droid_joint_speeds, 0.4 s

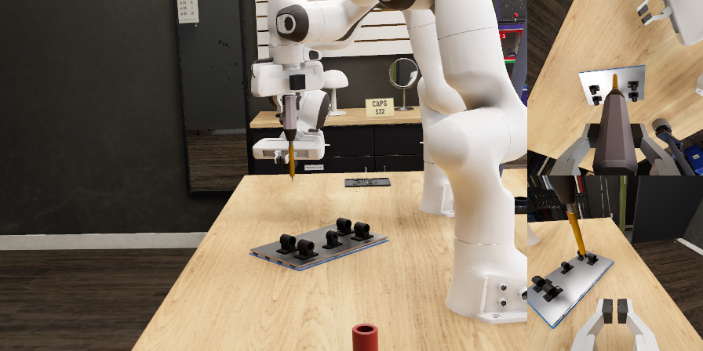R joints 10 13 -20 144 90 80 24, 507 -252 178, 22 95 -23, 97 -23 0, 5. L joints 45 12 4 101 -1 67 -1, 467 -109 342, 0 0 -100, -77 -64 0, 33. Camera 285 1829 600, 13 -97 -22, -99 -12 -5

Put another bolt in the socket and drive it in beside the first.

[-0.18, 0.04, -0.24, -0.25, -0.79, -0.07, 0.14, 0.90, 0.09, -0.28, 0.17, 0.59, 0.01, -0.30, -0.34, 0.72]
